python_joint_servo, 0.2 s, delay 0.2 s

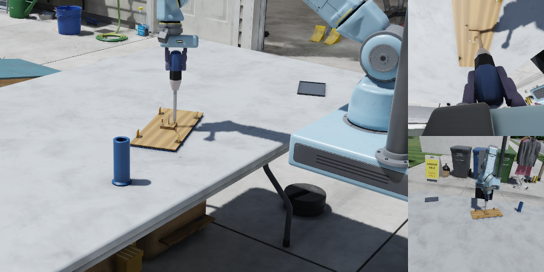R joints -12 50 -11 79 1 69 24, 645 87 190, -11 13 -99, -76 -65 0, 33. Torso joints 569. Base. Camera -469 1439 680, 55 -75 -37, -80 -60 4
arm.servo_j([-0.215, 0.877, -0.198, 1.386, 0.013, 1.201, 0.414])
arm.gripper.move(0.033)
torso.move(0.569)
base.move(0.000, 0.000, 0.000)

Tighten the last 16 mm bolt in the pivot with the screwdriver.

arm.servo_j([-0.212, 0.884, -0.195, 1.386, 0.019, 1.194, 0.413])
arm.gripper.move(0.000)
